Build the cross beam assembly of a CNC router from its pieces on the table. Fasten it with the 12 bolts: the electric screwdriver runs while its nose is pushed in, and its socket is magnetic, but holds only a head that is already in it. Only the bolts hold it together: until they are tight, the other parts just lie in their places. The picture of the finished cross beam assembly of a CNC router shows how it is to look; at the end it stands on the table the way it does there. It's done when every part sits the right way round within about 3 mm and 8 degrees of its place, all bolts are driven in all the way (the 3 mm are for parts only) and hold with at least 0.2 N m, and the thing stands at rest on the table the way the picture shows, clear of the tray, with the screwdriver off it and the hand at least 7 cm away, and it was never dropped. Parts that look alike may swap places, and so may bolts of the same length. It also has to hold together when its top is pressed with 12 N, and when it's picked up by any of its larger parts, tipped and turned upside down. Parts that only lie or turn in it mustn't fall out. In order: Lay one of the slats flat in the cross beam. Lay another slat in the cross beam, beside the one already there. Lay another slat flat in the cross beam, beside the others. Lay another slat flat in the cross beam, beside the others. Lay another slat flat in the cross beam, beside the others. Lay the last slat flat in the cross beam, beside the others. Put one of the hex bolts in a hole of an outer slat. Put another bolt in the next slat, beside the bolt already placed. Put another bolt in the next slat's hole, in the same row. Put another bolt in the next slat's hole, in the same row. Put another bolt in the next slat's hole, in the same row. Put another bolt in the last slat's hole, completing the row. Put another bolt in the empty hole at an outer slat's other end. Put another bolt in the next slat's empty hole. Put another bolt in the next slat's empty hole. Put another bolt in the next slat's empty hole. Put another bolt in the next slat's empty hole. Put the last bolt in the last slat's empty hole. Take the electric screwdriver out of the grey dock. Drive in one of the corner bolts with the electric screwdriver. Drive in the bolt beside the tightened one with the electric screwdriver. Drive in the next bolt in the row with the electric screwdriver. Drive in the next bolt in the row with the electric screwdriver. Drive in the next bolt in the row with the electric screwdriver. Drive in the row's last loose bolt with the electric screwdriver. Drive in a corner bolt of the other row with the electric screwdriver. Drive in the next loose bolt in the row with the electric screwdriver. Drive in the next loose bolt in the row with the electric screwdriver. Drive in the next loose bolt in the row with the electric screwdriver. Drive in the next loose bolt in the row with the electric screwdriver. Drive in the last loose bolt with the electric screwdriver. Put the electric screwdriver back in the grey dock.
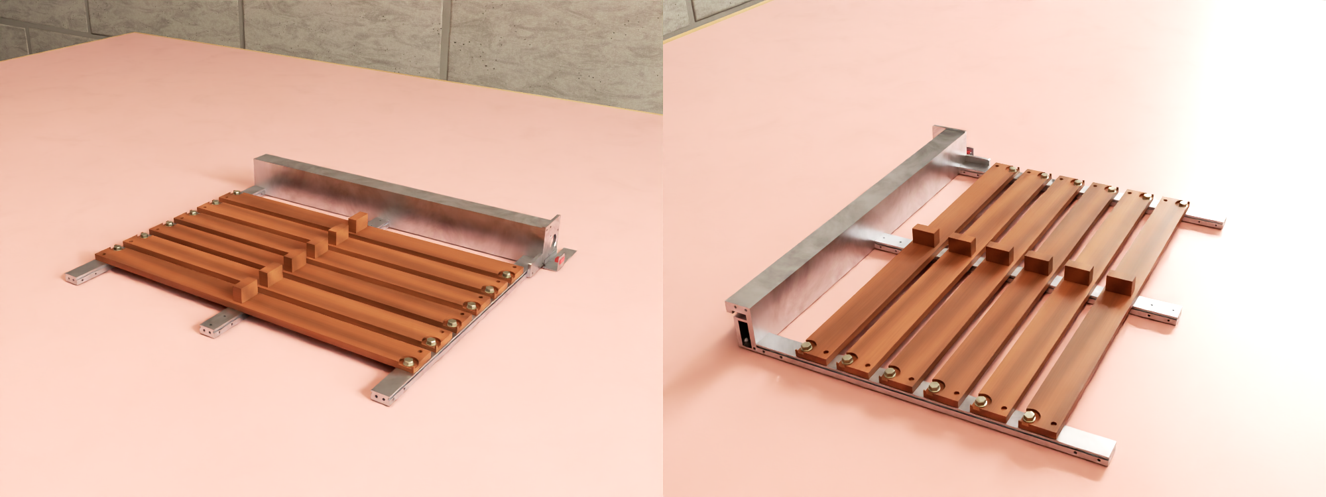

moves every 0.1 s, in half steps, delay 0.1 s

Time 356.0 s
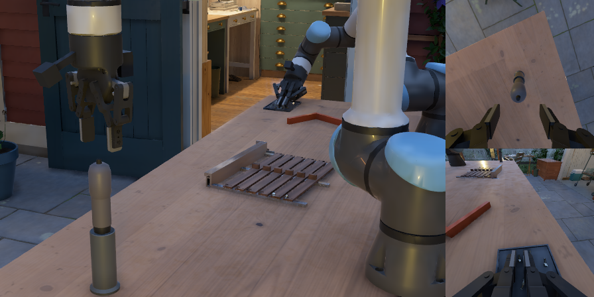C517 R555624784460557428413499549011 L456568476500600500429500570062

hold
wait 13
R500498500
R500492500
R500484500
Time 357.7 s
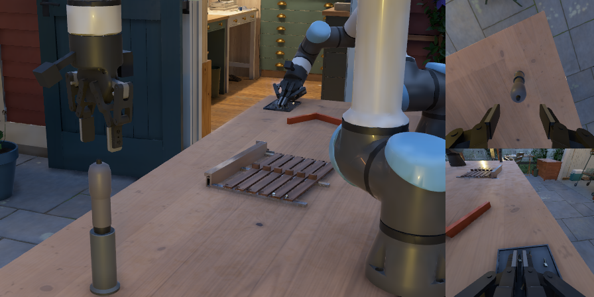C517 R555624784460557428413499549006 L456568476500600500429500570062

R500478500
R500472496
R498460481502500499500
R494452459504500498500
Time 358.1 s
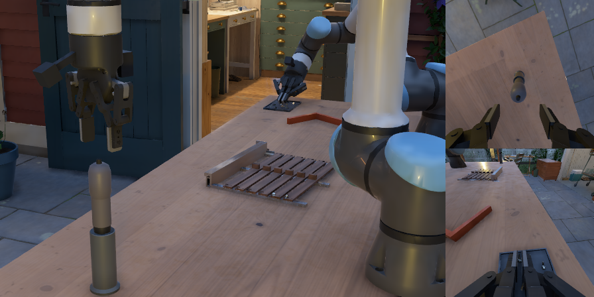C517 R555620783460557428413499549006 L456568476500600500429500570062

R486456429507500497500
R483470407510500493500
R482484396512500492500
R485496392514500493500
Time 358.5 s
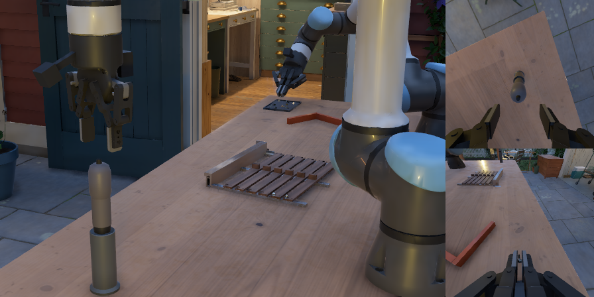C517 R552611766462563432413500549006 L456568476500600500429500570062

R486500390516500492500
R486502390516500492500
R485502392518500491500
R483502393518502491500
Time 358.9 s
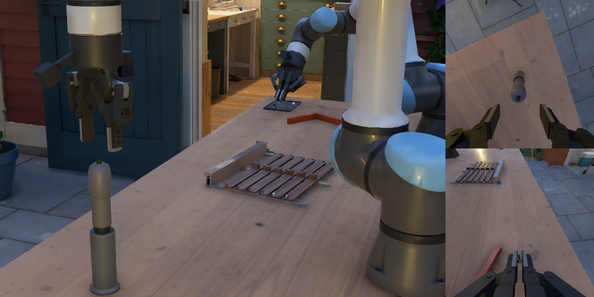C517 R549611745465571438413499548006 L456568476500600500429500570062

R484498395520502491500
R486498394520500491500
R486498394520500491500
R485498392520502491500
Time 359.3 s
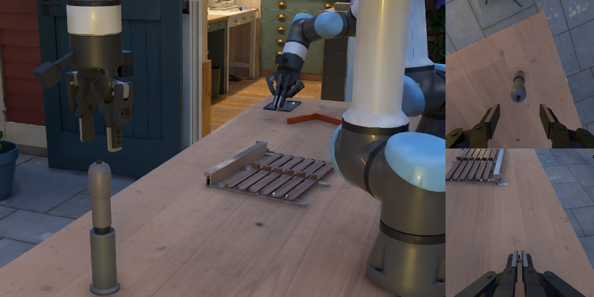C517 R546611722471581450413499549006 L456568476500600500429500570062

R483498393522502490500
R483498393522500490500
R484500395519500489500
R483500393519502489500
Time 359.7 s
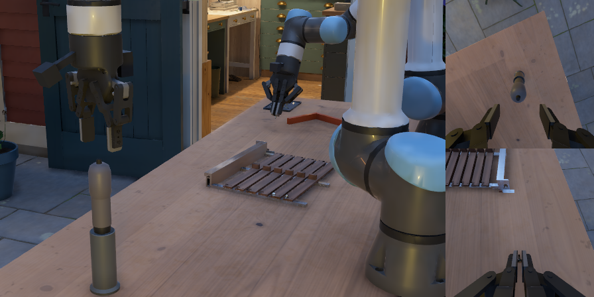C517 R542611699477590463413498549006 L456568476500600500429501570062

R483502393522500490500
R484500395522500490500
R481498394522500490500
R483498393522500490500
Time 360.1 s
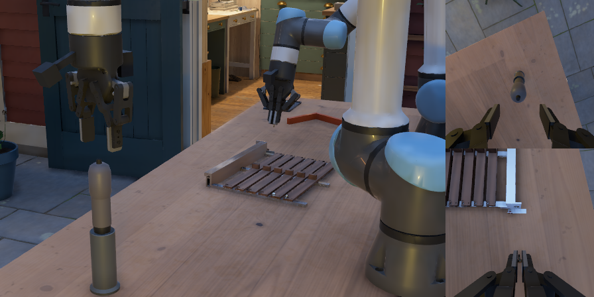C517 R539611675486597478413498549006 L456568476500600500429501570062

R485500392520500491500
R485500392520500491500
R484500395520500491500
R486500394519500489500
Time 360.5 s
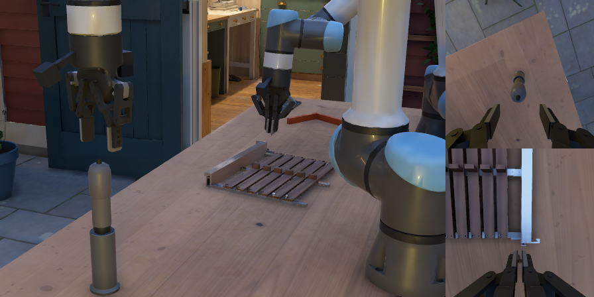C517 R535611652494600495413497549006 L456568476500600500429501570062

R486498394519500489500
R486496394520500491500
R486498394518500491500
R485500392515500491500
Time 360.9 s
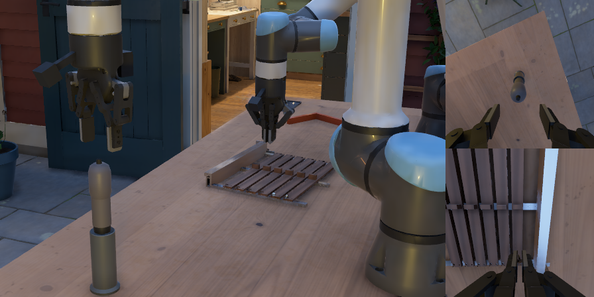C517 R532611629502599510413497549006 L456568476500600500429501570062

R482500391515500491500
R481498390515500491500
R485498392514500491500
R486498396513500494500
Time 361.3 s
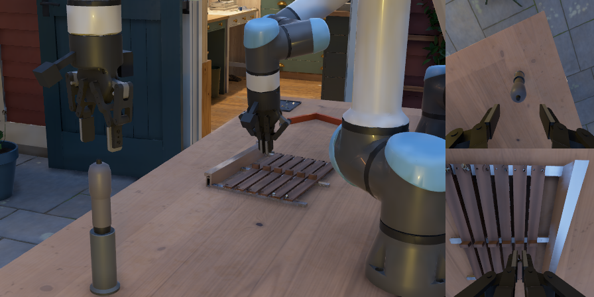C517 R528610603510596524413497548006 L456568476500600500429501570062

R487500398513500494500
R487504402510500493500
R487510416508502494500
R490518432505502497500
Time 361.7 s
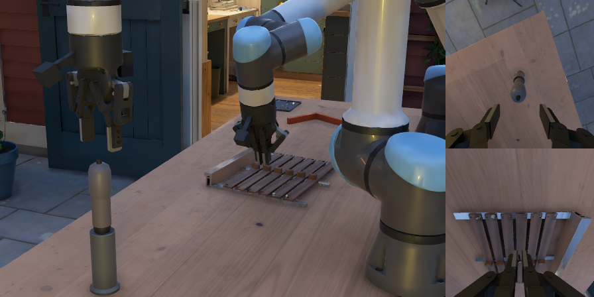C517 R525611581515593533412497548006 L456568476500600500429501570062

R494526454504500498500
R494528472
R495522489
R497514499
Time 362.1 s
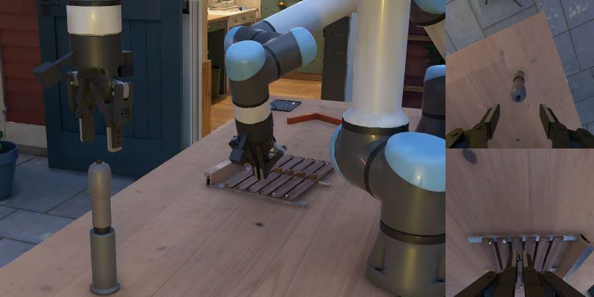C517 R524615572516592536413496548006 L456568476500600500429500570062

hold
hold
hold
R500500500
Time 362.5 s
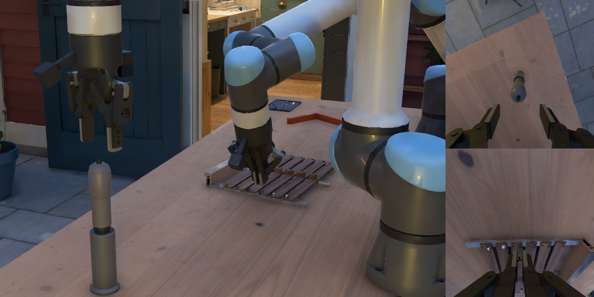C517 R523617572516592535413497548006 L456568476500600500429500570062

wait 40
R498504501
R498510501
R498512501
R496512502
R496512502
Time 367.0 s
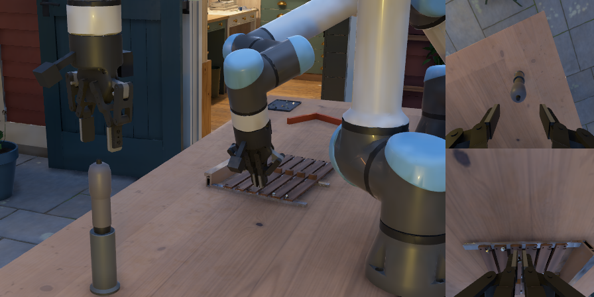C517 R523619572516592535413497549006 L456568476500600500429500570062

R498512501
R500510500
R500506500
R500504500
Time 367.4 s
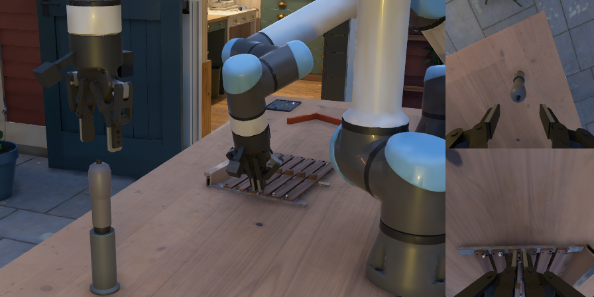C517 R522621572516592535413497549006 L456568476500600500429500570062

R500504500
hold
R500504500
hold
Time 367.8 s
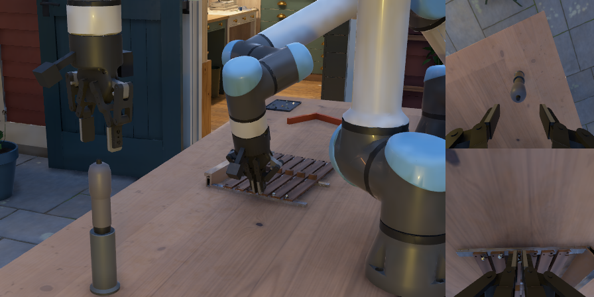C517 R522622572516592535413496548006 L456568476500600500429500570062

hold
R500502500
R501504502
R501504502
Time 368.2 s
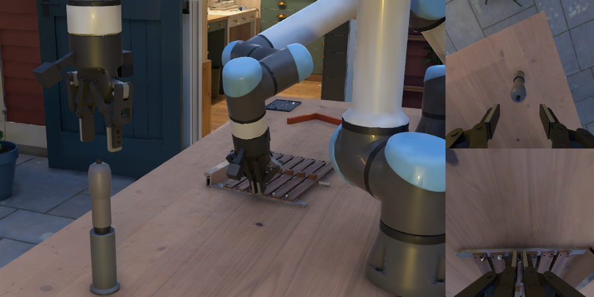C517 R522623572516592535413497548006 L456568476500600500429500570062

R500504500
R499504498
hold
R500500500
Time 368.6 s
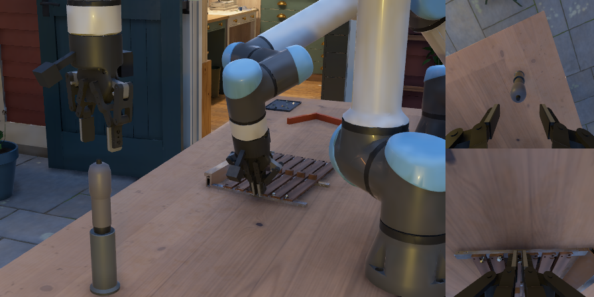C517 R522623572516592535413497548006 L456568476500600500429500570062

hold
hold
hold
hold
hold
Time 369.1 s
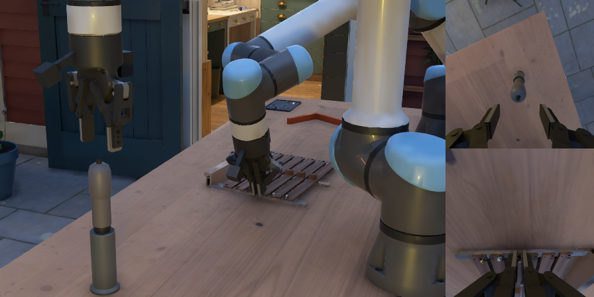C517 R522623572516592535413497548006 L456568476500600500429500570062

hold
hold
hold
hold
hold
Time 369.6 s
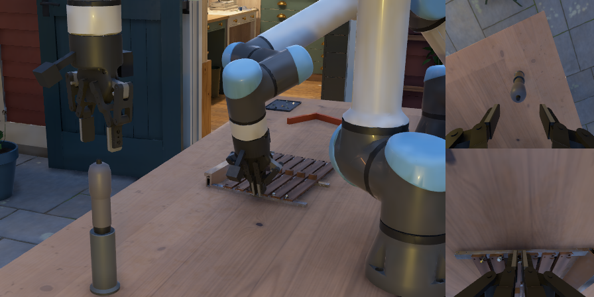C517 R522623572516592535413497548006 L456568476500600500429500570062

hold
hold
hold
hold
hold
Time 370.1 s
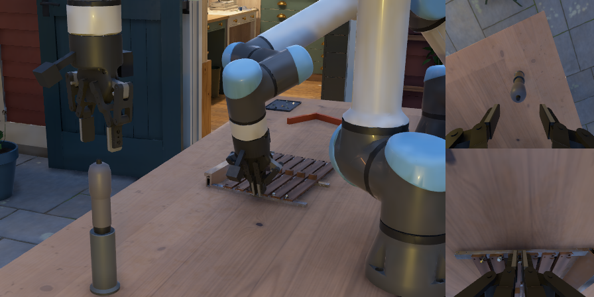C517 R522623572516592535413497548006 L456568476500600500429500570062

hold
hold
hold
hold
hold
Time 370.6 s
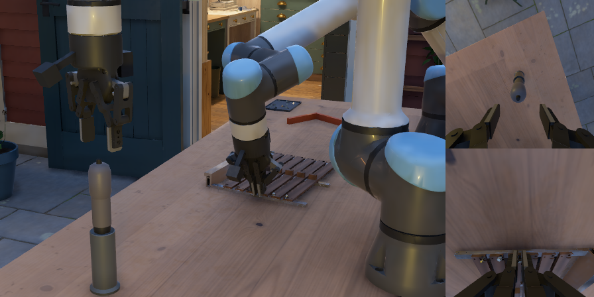C517 R522623572516592535413497548006 L456568476500600500429500570062

hold
hold
hold
hold
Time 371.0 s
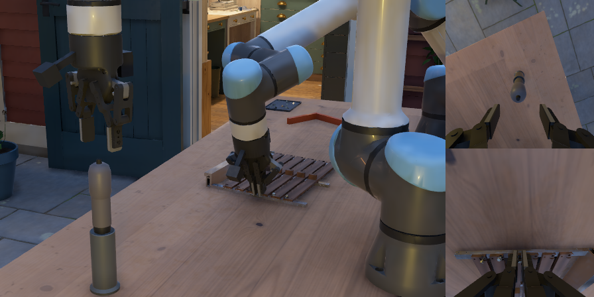C517 R522623572516592535413497548006 L456568476500600500429500570062

hold
hold
hold
hold
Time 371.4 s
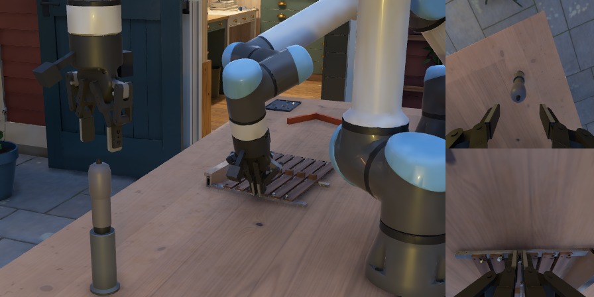C517 R522623572516592535413497548006 L456568476500600500429500570062

hold
hold
hold
hold
hold
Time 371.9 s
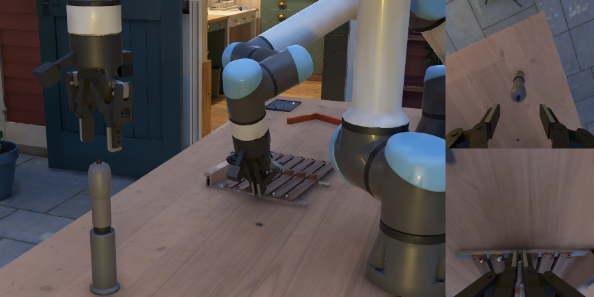C517 R522623572516592535413497548006 L456568476500600500429500570062

hold
hold
hold
hold
hold
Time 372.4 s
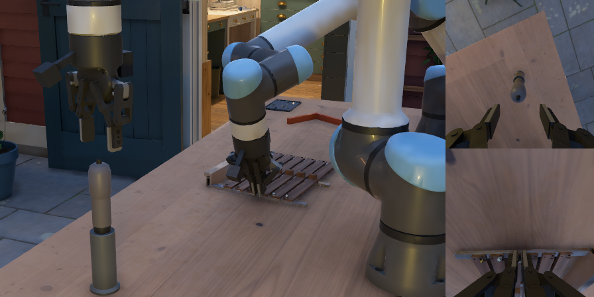C517 R522623572516592535413497548006 L456568476500600500429500570062

hold
hold
hold
hold
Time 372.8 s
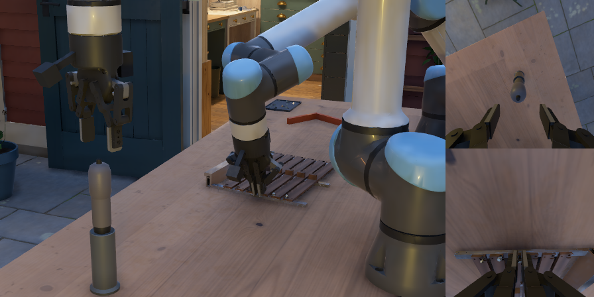C517 R522623572516592535413497548006 L456568476500600500429500570062

hold
hold
hold
hold
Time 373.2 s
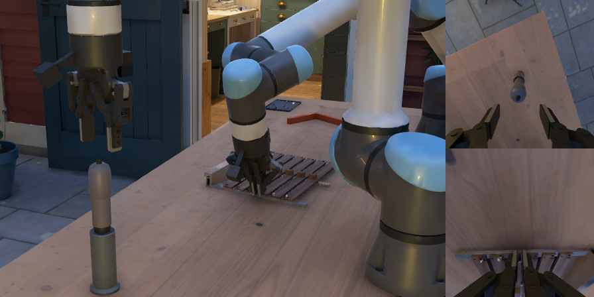C517 R522623572516592535413497548006 L456568476500600500429500570062

hold
hold
hold
hold
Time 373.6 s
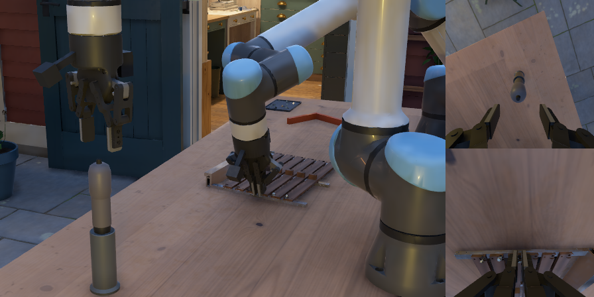C517 R522623572516592535413497548006 L456568476500600500429500570062

hold
hold
hold
hold
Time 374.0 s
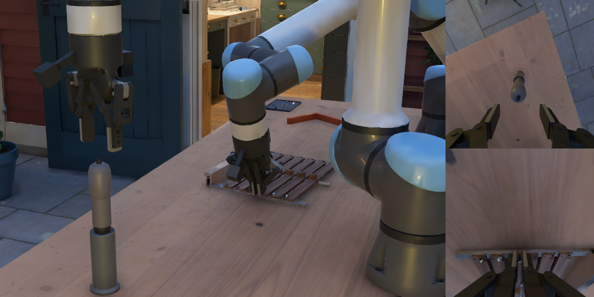C517 R522623572516592535413497548006 L456568476500600500429500570062

hold
R500498500
hold
R500498500
R500500500500500500514
R500500500500500500506
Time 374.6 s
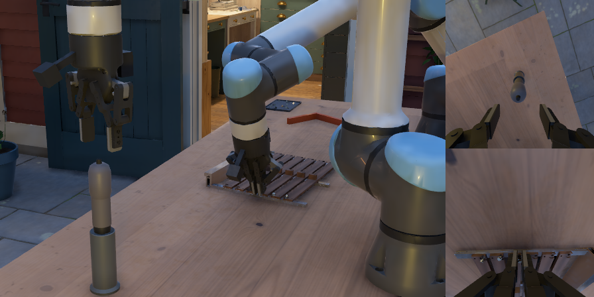C517 R522623572516592535413497548006 L456568476500600500429500570062

hold
hold
hold
hold
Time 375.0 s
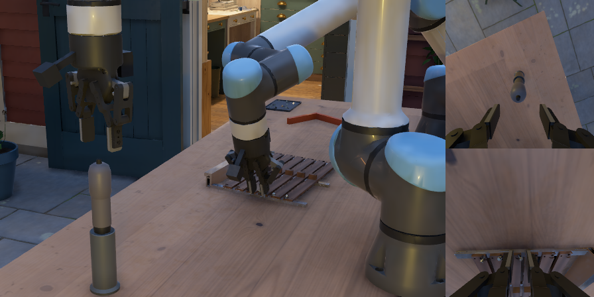C517 R522623572516592535413497548013 L456568476500600500429500570062

R500498500
R500490500
R500482500
R500478500
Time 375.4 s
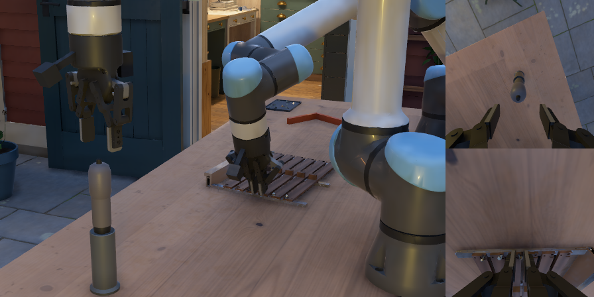C517 R522622572516592535413497548012 L456568476500600500429500570062

R502476504
R502466523
R504460547496500502500
R507466576493502503500
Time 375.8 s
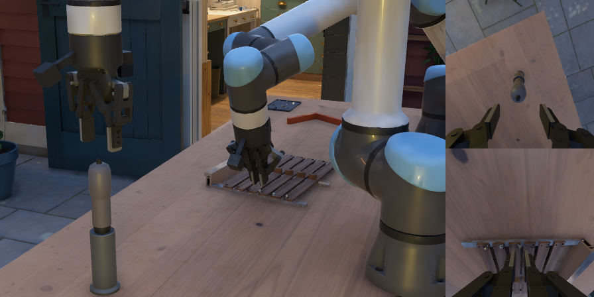C517 R523616574516592535413496548012 L456568476500600500429500570062

R513480598489502505500
R516490610487502506500
R517496607487502506500
R515498608486502509500
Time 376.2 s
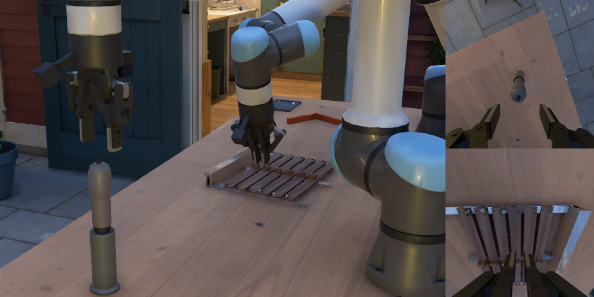C517 R525612594513595528413497550012 L456568476500600500429500570062

R515500608485502509508
R517500607485502509500
R516502605485502509500
R516500605483502510500
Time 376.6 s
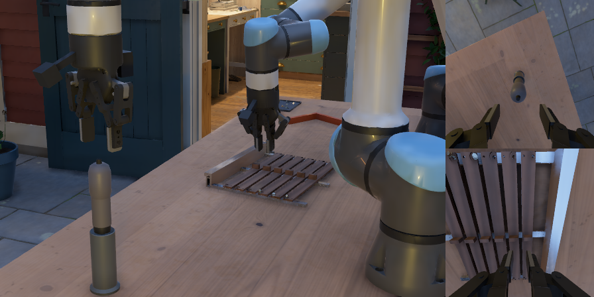C517 R529612617507598516414497552020 L456568476500600500429500570062

R515502608483502510500
R514502606483502510500
R515504603481502511500
R515504603481502511500
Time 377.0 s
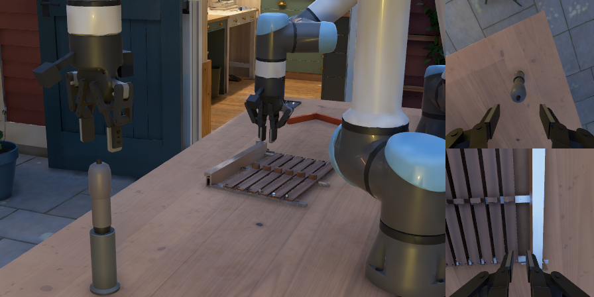C517 R532612643497600501415497553020 L456568476500600500429500570062

R514502604481502511500
R513500607481502511500
R511498608479502512500
R512498609479504512500
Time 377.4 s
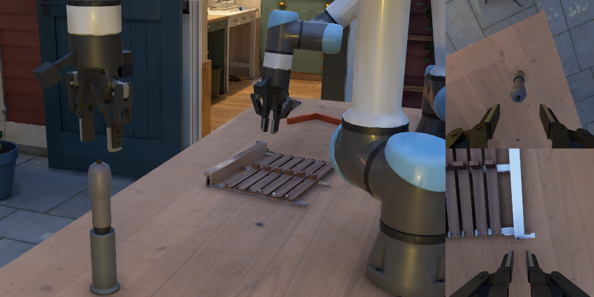C517 R535612663489599488416498555020 L456568476500600500429500570062

R513500607481504511500
R513502607482502513500
R515500608480502514500
R516500605479502512500
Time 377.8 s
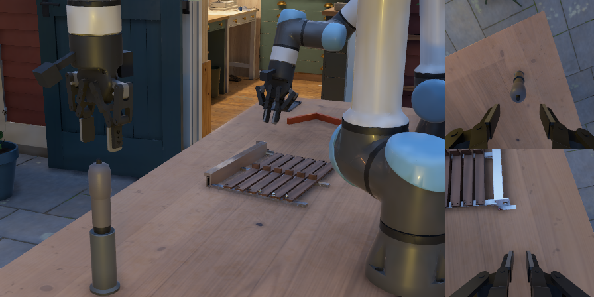C517 R538612687479594473418498557020 L456568476500600500429500570062

R514500606481502511500
R513502602481502511500
R512502605482502513500
R514504609482502513500
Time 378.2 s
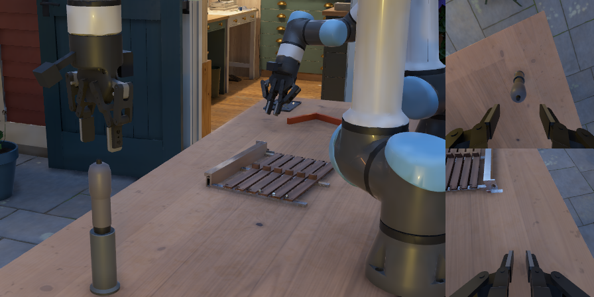C517 R541612710469586459419499558020 L456568476500600500429500570062

R514504610483502510500
R514502610483502510500
R515498608483502510500
R514500606485502509500
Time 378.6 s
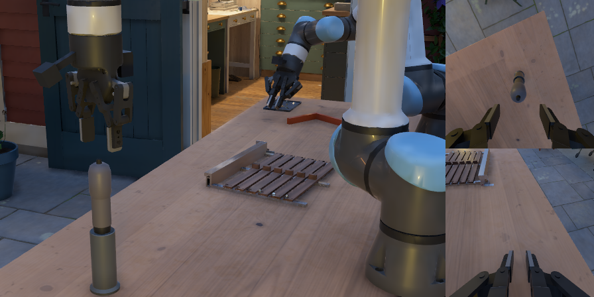C517 R544612736460575448420499560020 L456568476500600500429500570062

R514502606485502511500
R514504606485502511500
R513502607486502509500
R514502606488500508500
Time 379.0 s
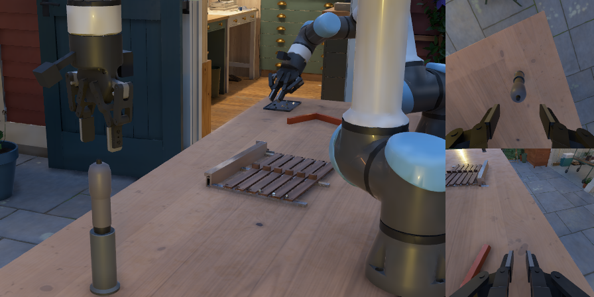C517 R547612757454567442421499561020 L456568476500600500429500570062

R516504599490500507500
R514510586490502507500
R510518573494502505500
R506526550495500504500
